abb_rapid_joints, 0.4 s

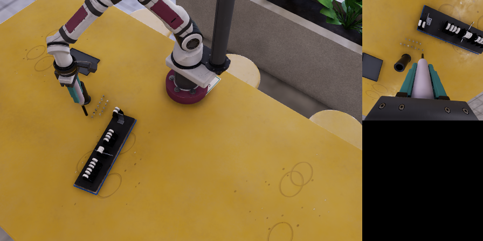R joints 30 27 101 -17 59 13, 351 -208 910, 1 -2 -100, 85 52 0, 29. Camera 673 495 1875, -41 -32 -85, -62 79 0
MoveAbsJ [30.4,27.2,101.1,-16.5,58.6,12.6], vmax, fine, tool0;
g_MoveTo 29.4;

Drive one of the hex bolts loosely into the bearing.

MoveAbsJ [29.4,25.4,105.7,-15.6,55.3,14.7], vmax, fine, tool0;
g_MoveTo 0.0;
